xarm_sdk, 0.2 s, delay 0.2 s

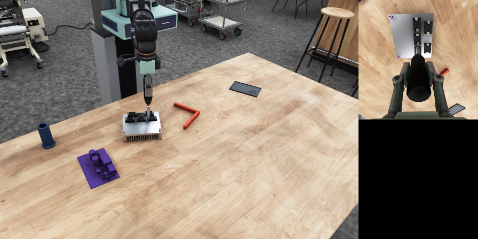R 600 -282 183, 0 1 -100, -87 49 0, 33. Base. Camera 1345 -762 723, -60 52 -61, 63 78 4
arm.set_servo_cartesian([599.6, -282.3, 182.8, 180.0, 0.4, -119.3])
arm.set_gripper_position(295)
base.move(0.0, 0.0, 0.0)

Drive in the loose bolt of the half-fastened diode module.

arm.set_servo_cartesian([607.5, -267.8, 202.5, 179.9, 0.7, -119.3])
arm.set_gripper_position(129)
